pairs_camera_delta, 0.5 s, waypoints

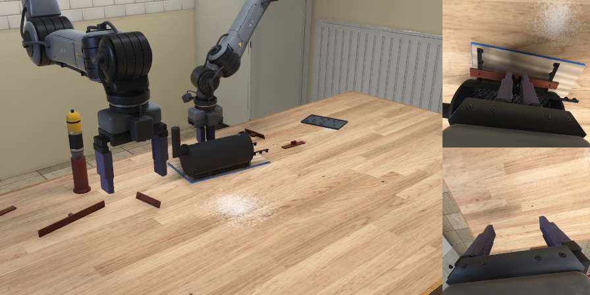R -149 49 891, 1 93 38, 77 -25 59, 94. L -47 -6 1583, 0 92 39, 86 -20 47, 20. Base. Camera 647, -1 -93 -38

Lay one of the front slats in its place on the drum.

R: position x=+0 y=+0 z=+0 rotation rx=+0.0 ry=+0.0 rz=+0.0 | L: position x=+10 y=-52 z=+22 rotation rx=+3.1 ry=+8.8 rz=+0.6 grip=+26 | base forward=+0 left=+0 turn_left=+0.0
